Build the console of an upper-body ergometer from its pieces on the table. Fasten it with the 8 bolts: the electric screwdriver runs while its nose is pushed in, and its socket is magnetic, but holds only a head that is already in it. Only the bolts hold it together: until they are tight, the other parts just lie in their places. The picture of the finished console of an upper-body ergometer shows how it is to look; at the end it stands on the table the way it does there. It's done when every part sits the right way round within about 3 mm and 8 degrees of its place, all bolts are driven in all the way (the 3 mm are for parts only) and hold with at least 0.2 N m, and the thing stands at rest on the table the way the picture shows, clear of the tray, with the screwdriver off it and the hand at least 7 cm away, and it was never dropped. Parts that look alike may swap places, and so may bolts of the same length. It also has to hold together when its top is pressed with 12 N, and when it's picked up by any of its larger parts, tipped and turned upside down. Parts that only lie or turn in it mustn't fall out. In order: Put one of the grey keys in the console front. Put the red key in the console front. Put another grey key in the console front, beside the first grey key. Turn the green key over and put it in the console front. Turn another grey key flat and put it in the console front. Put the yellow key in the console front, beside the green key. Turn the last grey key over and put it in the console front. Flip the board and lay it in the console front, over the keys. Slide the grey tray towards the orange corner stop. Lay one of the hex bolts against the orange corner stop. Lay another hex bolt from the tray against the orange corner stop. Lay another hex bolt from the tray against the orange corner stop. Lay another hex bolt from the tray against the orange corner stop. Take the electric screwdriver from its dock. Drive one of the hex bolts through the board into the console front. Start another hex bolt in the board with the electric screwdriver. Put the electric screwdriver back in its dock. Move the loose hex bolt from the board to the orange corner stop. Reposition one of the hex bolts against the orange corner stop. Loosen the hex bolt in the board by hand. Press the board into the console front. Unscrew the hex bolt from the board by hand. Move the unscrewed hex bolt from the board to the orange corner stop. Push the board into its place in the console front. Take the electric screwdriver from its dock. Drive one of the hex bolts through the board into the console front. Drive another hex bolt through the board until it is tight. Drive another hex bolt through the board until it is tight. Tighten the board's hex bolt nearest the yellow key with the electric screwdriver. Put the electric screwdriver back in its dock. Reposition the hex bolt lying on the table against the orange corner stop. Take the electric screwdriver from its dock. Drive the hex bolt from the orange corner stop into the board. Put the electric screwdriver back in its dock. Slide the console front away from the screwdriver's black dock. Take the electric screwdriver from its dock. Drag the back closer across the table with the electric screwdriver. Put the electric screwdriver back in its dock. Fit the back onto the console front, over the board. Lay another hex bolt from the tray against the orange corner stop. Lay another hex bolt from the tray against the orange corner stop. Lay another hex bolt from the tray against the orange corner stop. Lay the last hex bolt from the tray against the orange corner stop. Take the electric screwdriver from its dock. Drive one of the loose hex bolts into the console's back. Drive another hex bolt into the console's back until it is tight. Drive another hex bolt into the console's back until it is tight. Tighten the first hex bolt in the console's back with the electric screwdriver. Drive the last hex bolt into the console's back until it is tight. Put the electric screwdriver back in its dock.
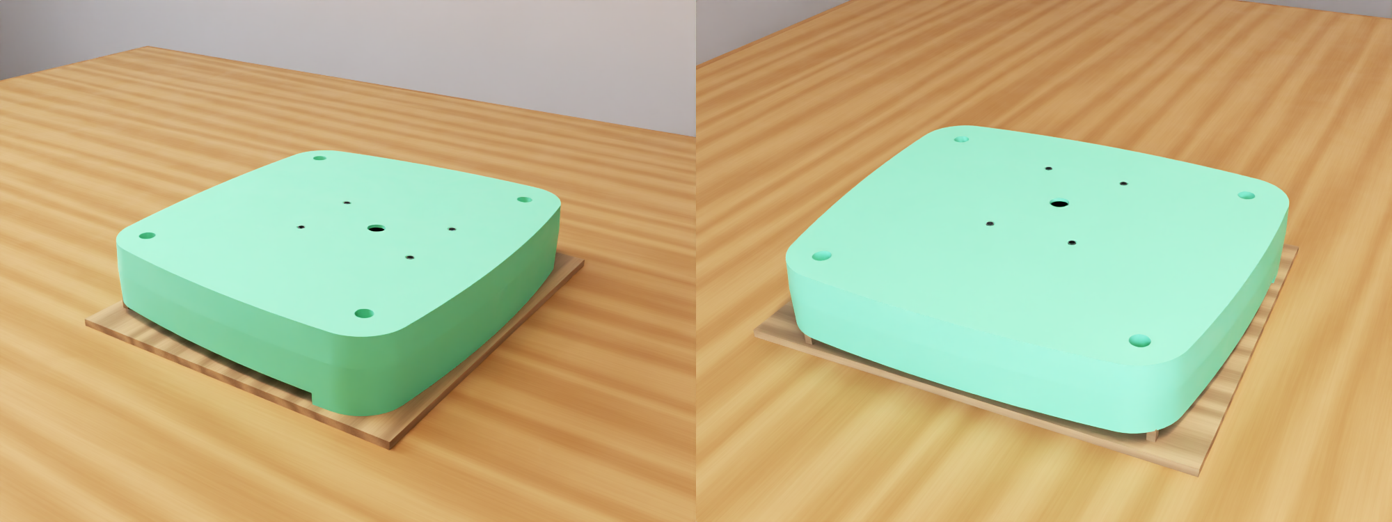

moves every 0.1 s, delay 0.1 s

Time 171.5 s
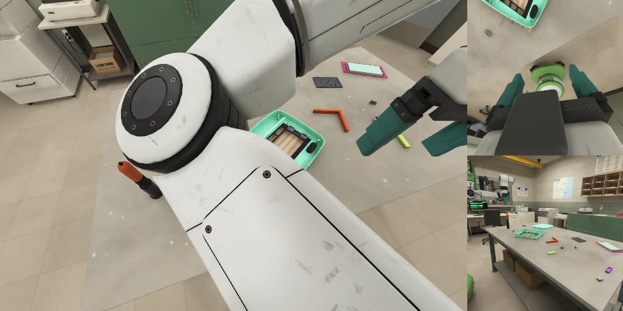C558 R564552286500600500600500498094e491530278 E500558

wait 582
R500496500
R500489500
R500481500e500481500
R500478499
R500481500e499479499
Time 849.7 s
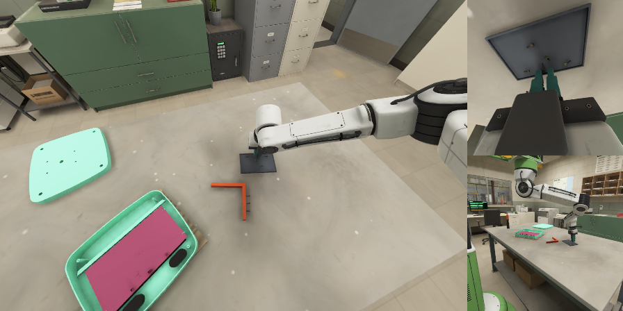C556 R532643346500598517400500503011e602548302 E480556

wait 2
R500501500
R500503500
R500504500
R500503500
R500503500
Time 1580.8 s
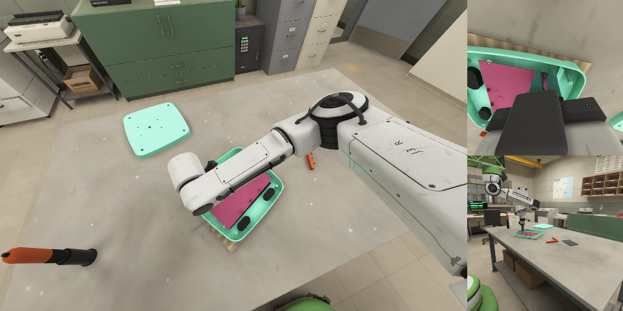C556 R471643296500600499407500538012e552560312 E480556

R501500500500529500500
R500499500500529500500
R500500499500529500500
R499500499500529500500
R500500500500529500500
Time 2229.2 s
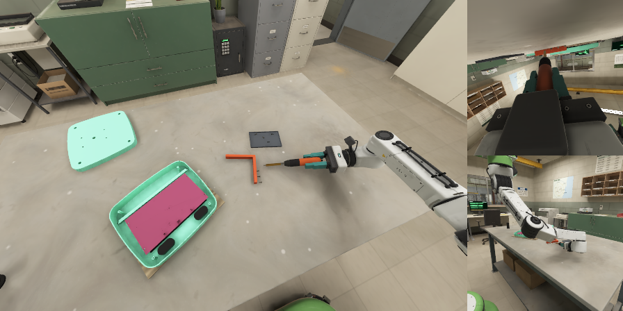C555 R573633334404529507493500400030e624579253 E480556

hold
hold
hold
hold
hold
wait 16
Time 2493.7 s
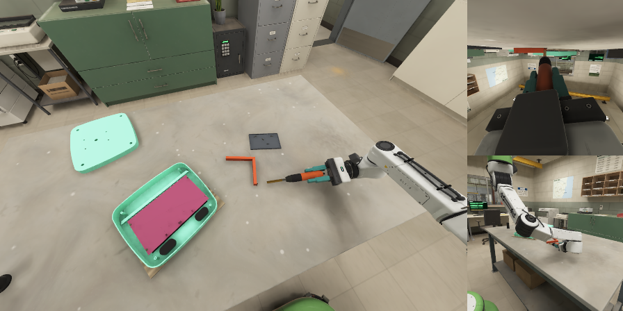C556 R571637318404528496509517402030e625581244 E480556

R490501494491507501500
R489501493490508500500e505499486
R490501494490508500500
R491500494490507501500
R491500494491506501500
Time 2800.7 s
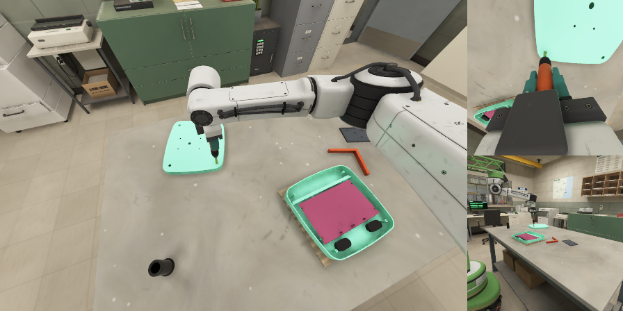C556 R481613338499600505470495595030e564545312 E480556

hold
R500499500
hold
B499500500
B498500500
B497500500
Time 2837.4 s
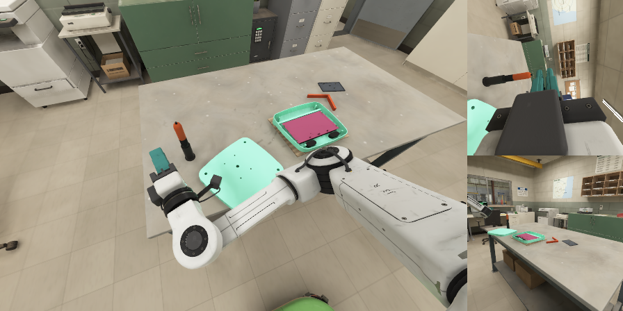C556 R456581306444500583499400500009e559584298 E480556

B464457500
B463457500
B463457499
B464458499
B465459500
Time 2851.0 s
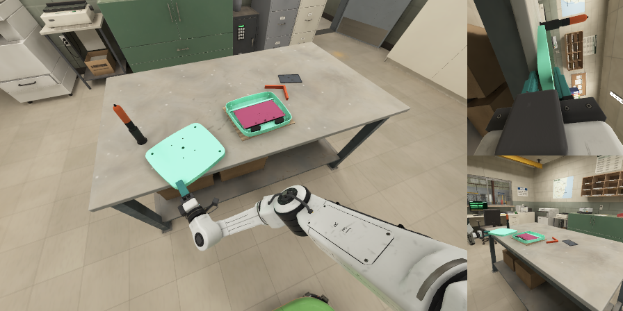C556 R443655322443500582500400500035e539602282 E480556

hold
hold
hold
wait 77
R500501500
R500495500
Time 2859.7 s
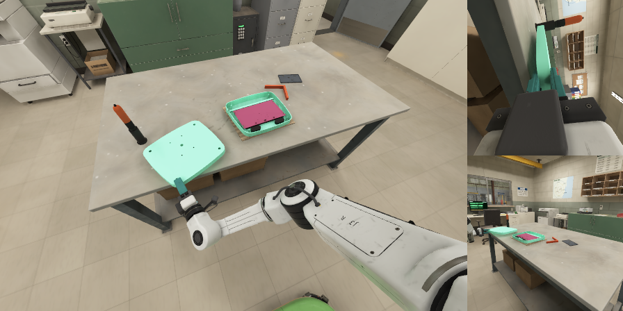C556 R444642321446502584499400502022e545596284 E480556

R511475485e515496507
R515473478
R519474474502501501500
R521478472502503501500
R523485469502505500500
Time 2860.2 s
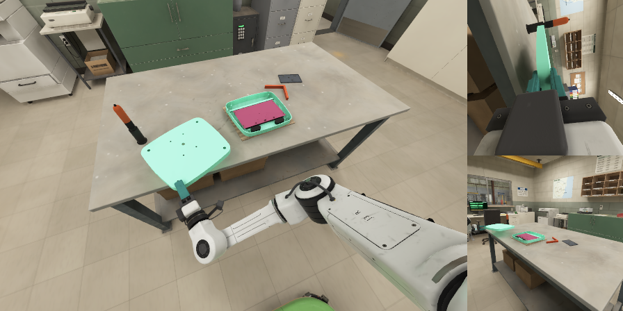C556 R453630310448502585500400502022e555596285 E480556

R525490467502506500500
R526495466502507501500e506512483
R526498466502508501500
R525500466502508500500
R525500466502508500500e508519470
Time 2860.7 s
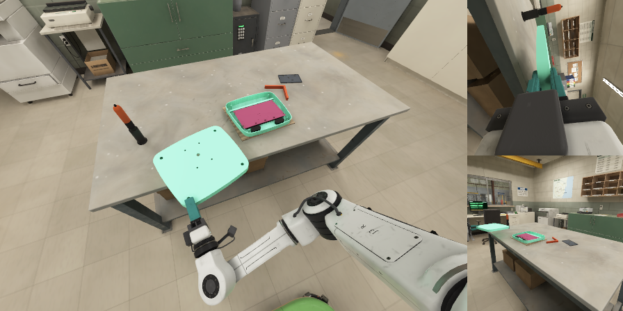C556 R464631295456501590500400502022e559605281 E480556

R521499471502507500500
R516499477501506500500
R509499487
hold
R501499499
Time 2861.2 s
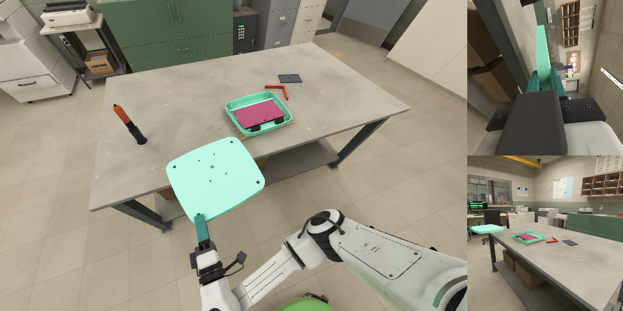C556 R473628283468502595500400502022e561608268 E480556

R500499500503500500500
hold
hold
R500499499502500499500 B500499500
B502494500
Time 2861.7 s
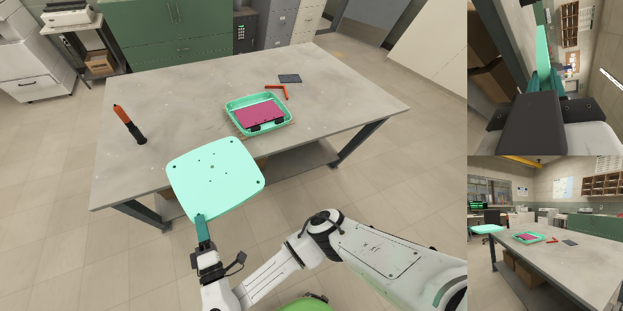C556 R473628283468501595500400501022e561608268 E480556

B504485500
R501499501503500500500 B507474500
B510465499
B512456499
B514449500
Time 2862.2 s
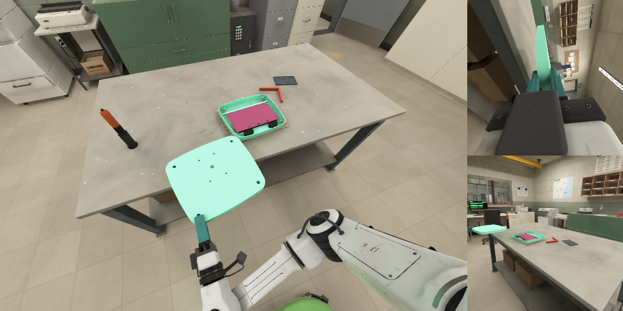C556 R479630282467500594500400500022e567610267 E480556

B516443500
B517439499
R501499501 B517436499
B518435499
B518436499
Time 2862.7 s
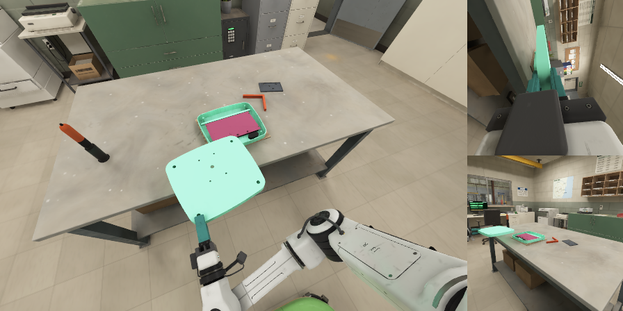C555 R478630285467500594500400500022e566610271 E480556

B517439499
B515444499
B513450499
B511458500
B509467500
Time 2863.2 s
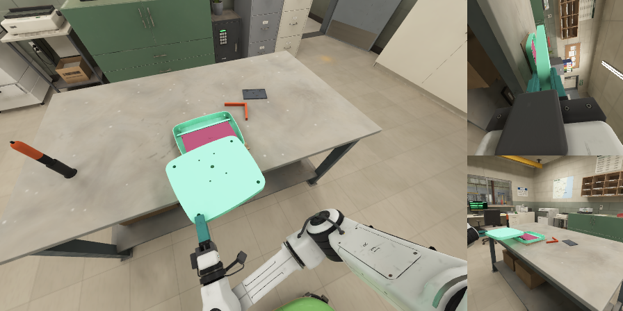C557 R472631281467500595500400500022e560611266 E480556

B507477499
B504488499
hold
hold
hold
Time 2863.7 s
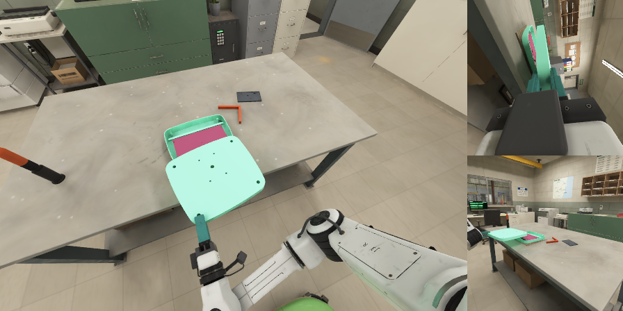C557 R471633279467500594500400500022e560612265 E480556

hold
hold
hold
hold
hold
hold
hold
R500499500
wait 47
R497499509
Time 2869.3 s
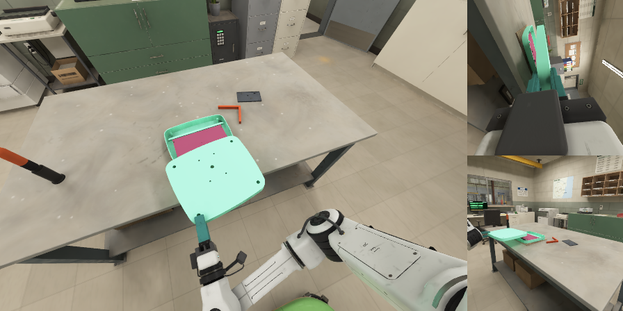C557 R471633279467500594500400500022e560613265 E480556

R493499522
R489499533
R487499539
R486499542
R486499544
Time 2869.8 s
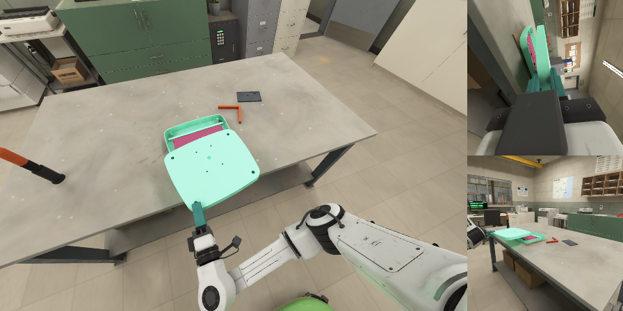C557 R467633291466500594500400500022e559610269 E480556

R486499543
R486499543501500500500
R486500540
R487502538
R489506532502500499500
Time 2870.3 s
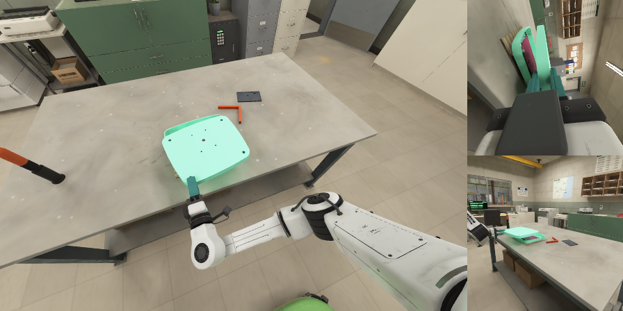C557 R458633315466501594501400501022e555606276 E480556

R492510526
R493514520
R494516518
R495516515
R496514514
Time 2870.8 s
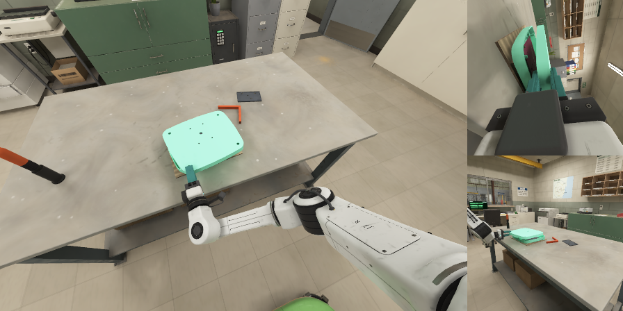C557 R454640327466501594500400501022e548605277 E480556

R498508509
hold
R500499500
hold
hold
hold
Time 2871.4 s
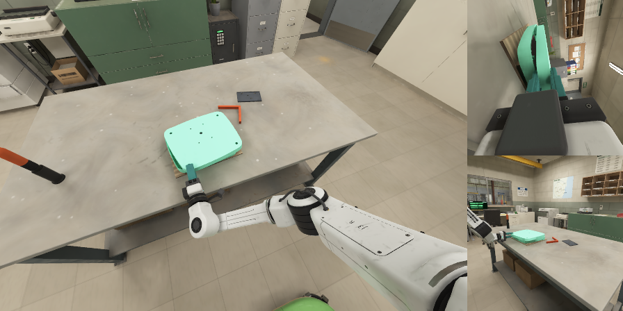C557 R453644330466501594500400501022e547605277 E480556

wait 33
R499499502502499500500
R499500503503498500500
R499501502
R500502500
hold
hold
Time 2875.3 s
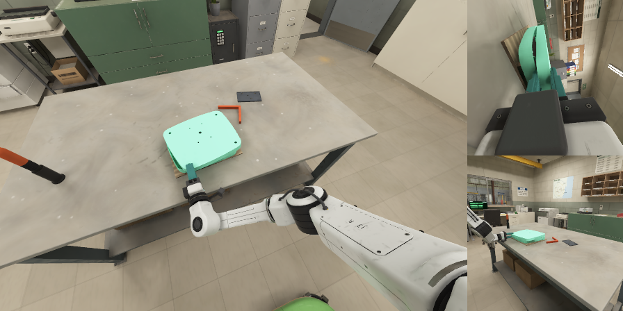C557 R453645331464500593500400500022e546604277 E480556

R500499500
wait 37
R500499500500500500517
hold
hold
hold
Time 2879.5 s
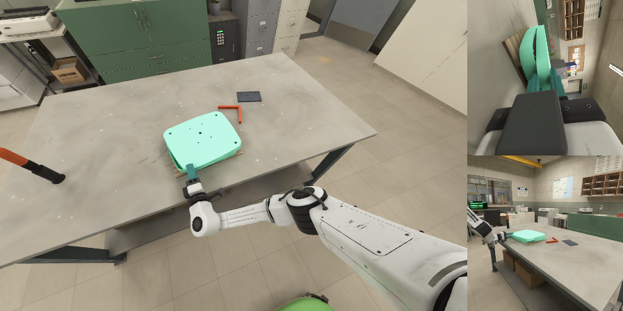C557 R453645331464500593500400500022e546605277 E480556

hold
hold
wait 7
R500499501
R499499502
R499499503
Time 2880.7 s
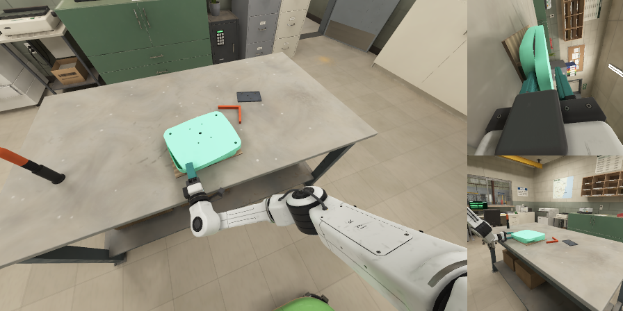C557 R453645331464500593500400500039e546604277 E480556

R500500500
hold
hold
R500499500
hold
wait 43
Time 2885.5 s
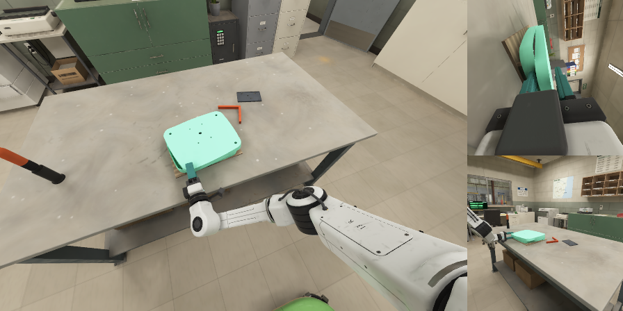C557 R453645331464500593500400500039e546605277 E480556

hold
hold
hold
hold
hold
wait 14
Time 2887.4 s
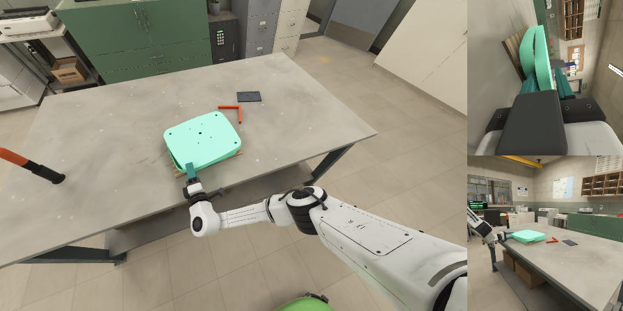C557 R453645331464500593500400500039e546605277 E480556

hold
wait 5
R501500498
R502500494
R503500490
R504499489
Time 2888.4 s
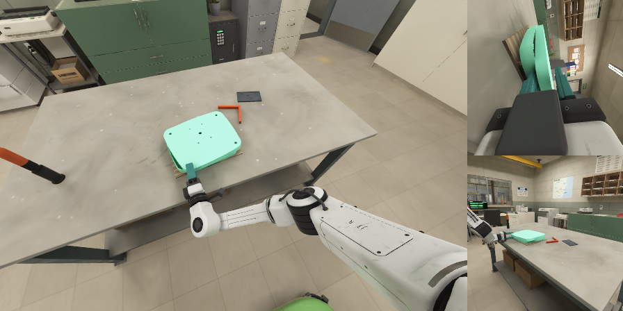C557 R453645330464500593500400500039e547605277 E480556

R504499491500501500500
hold
hold
hold
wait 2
R500500500500500500461
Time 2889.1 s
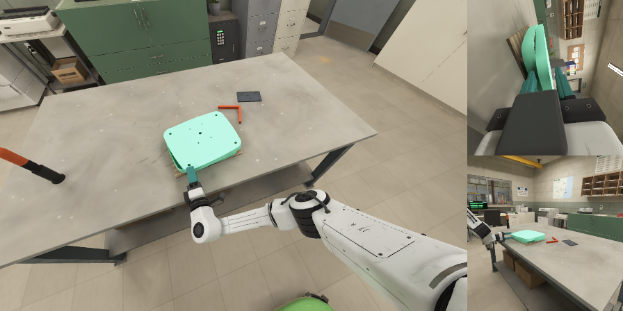C557 R454645327465500594500400500039e548606276 E480556

hold
hold
hold
hold
hold
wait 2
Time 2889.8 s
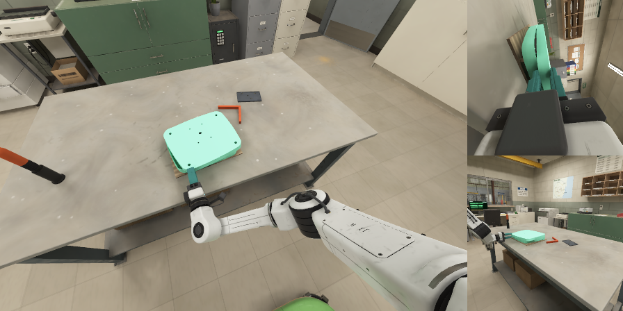C557 R454645327465500594500400500022e548606276 E480556

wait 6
R501496500499500501500
R501493500
R497492500500501501500
R492494501500503501500
R487496502501505501500
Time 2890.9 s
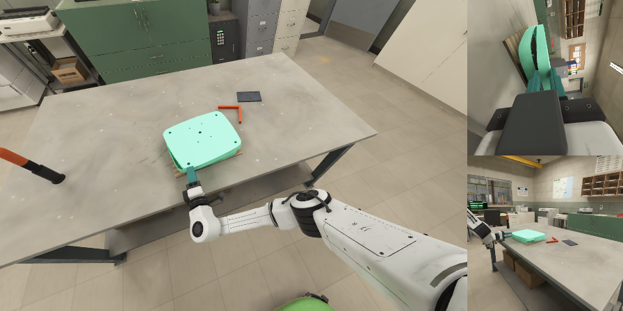C557 R453643327467501594502400502022e547606276 E480556

R486498502501505500500
R485499502501505500500
R486498503501505500500
R490498502
R496498500501501500500
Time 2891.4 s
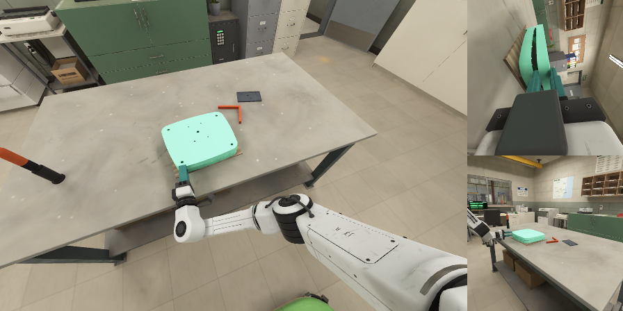C557 R446642329476501597502400502022e535606273 E480556

R499499500
hold
hold
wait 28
R500500500
R501501500502499500500
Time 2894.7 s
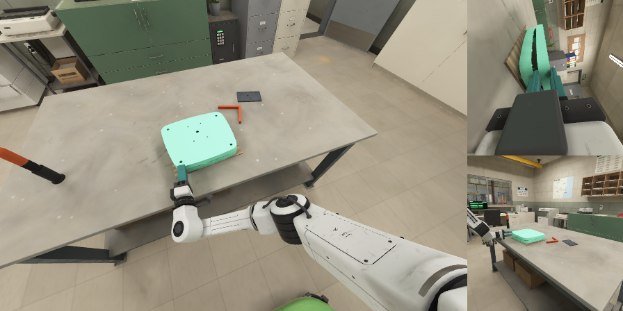C557 R446642329476501597502400501022e535606273 E480556

R501503500
R501503500501500499500
R501504500501500499500
R501504500501500499500
R500503500
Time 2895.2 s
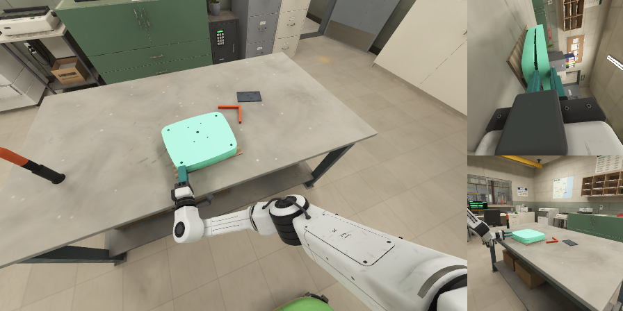C557 R446644329475499597501400500022e534606272 E480556

hold
hold
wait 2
R501500501499500500515
R501500501499500500511
hold
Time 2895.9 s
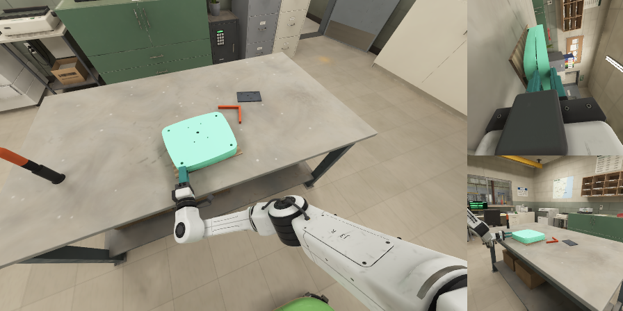C557 R446645329475499597500400499022e534606272 E480556

hold
R500500500
hold
hold
R501500497
R502500493
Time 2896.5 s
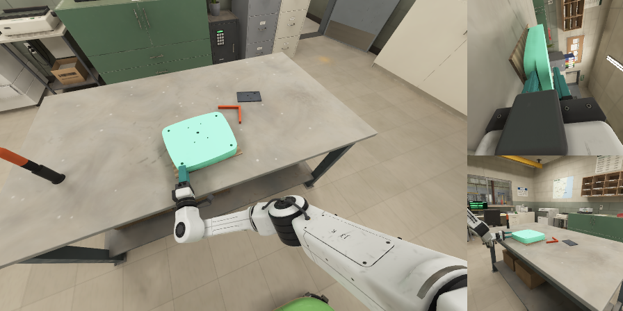C557 R446645329475500597500400500033e534606272 E480556

R502497493
R501493497
R500493500
hold
hold
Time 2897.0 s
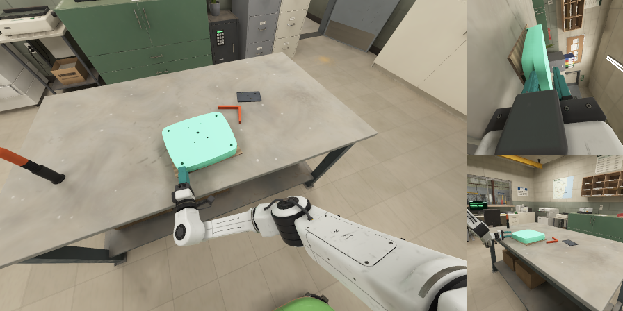C557 R447643327475500597500400500033e536607272 E480556

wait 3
R500500501
R499500502
R499500503
R500499503
R500499503
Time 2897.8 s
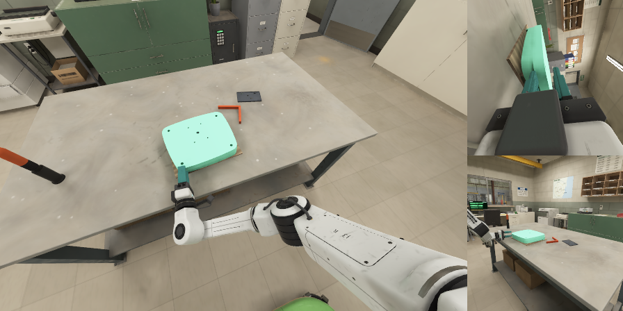C557 R446643328475500597500400500033e535607272 E480556

R500499503
R499500503
R499500504
R499500504
R500500504
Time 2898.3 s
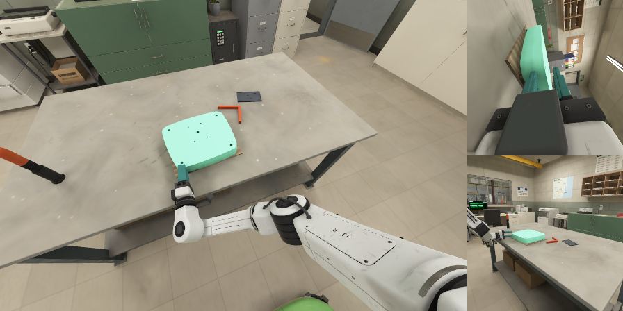C557 R446643329475500597500400500033e535606272 E480556

R499500503
R499500504
R500500500
hold
hold
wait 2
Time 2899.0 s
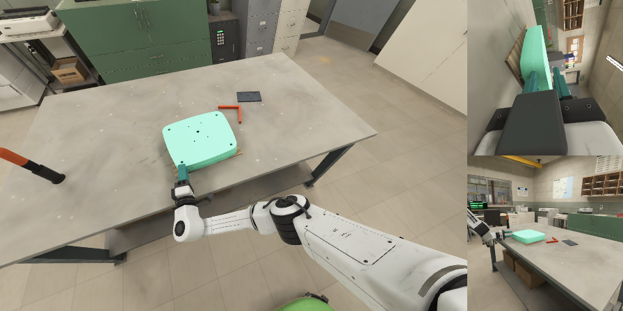C557 R446643329475500597500400500033e535606272 E480556

hold
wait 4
R500499500
R500498497
R501498493
R502498492499500500500
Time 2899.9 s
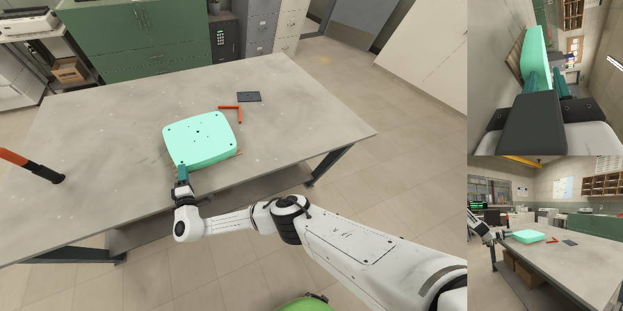C557 R446643328475500597500400500033e535606272 E480556

R503497492
hold
hold
hold
hold
hold
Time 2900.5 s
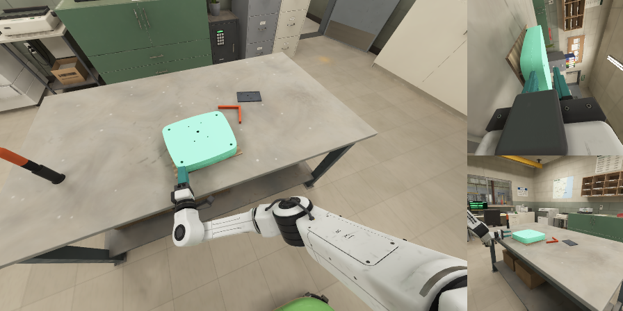C557 R447642326475501597500400501033e537607272 E480556

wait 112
R501496497
R502486492
R503474489
R503461491
R507461502498502501497
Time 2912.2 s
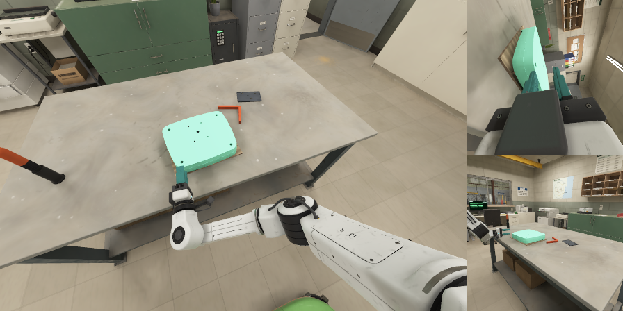C557 R448635323475501597500400501033e540607272 E480556

R515476521493505501500e514495510
R523494536488508501507
R527505543486509501500
R529509542485509501500
R531508542484509502500e514496507
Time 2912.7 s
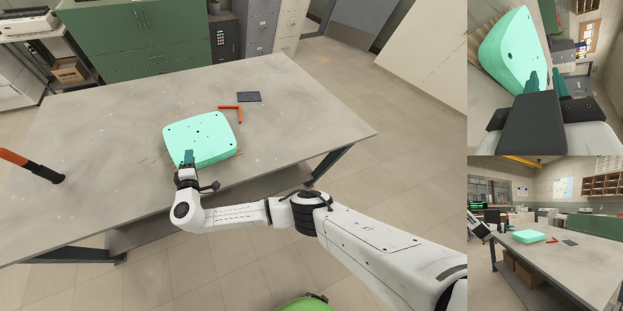C557 R458628337486517598503402518030e547606276 E480556

R533505540483509503500
R535503538483510503500
R537502535483511503500
R540502532483511504500e512494507
R542502529483511505500
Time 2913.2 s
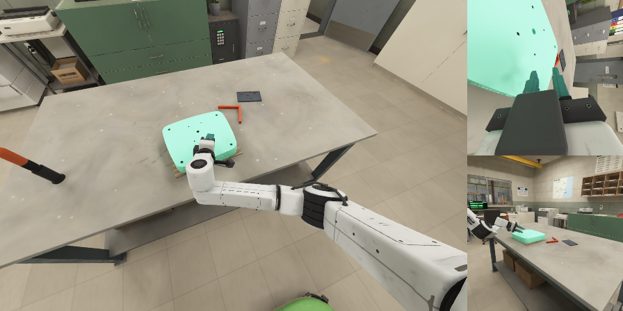C557 R478630359502548588515413547030e555603280 E480556

R543503524483512505500
R542503519482512505500
R542502515482512506500
R542501511483512506500e512493507
R541502507484513507500
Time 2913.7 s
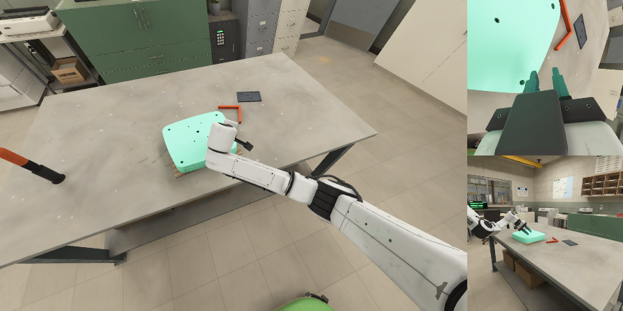C557 R500632369513574566535434566030e561601282 E480556

R541502504484513507500
R539503500483513507500
R538503497483513508500
R536503493483514508500
R535504489484514508500
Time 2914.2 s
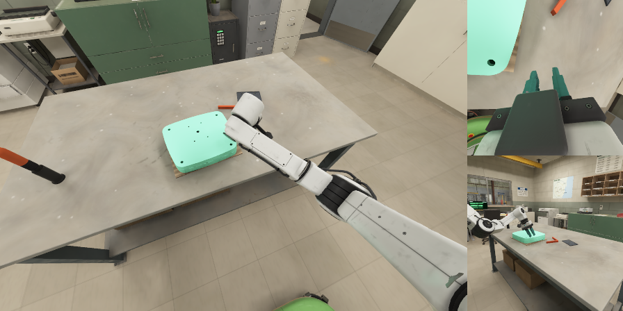C557 R518633369514590542557458571030e565599283 E480556

R533504486484515508500
R532505485484515509500e511499499
R529507483484515509500
R526508483485514509500
R521508484487512507500
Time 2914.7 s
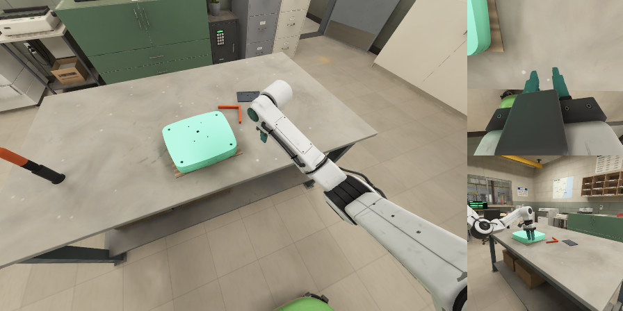C557 R535636361506599511579489561030e570599282 E480556

R515506488491509505500
R507503493496505503500
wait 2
R500500500
hold
B501500500
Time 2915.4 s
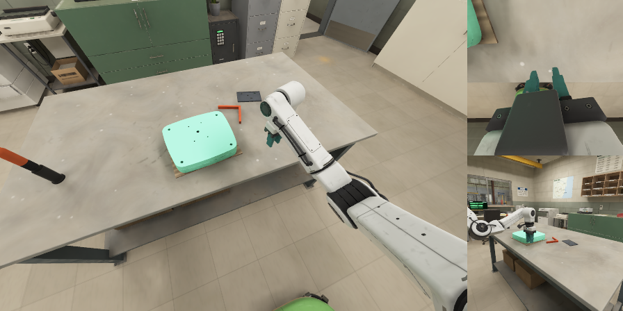C557 R540638357499600501585500553030e572600280 E480556

B503499500
B507499500
B510498500
B513498500
B516497500
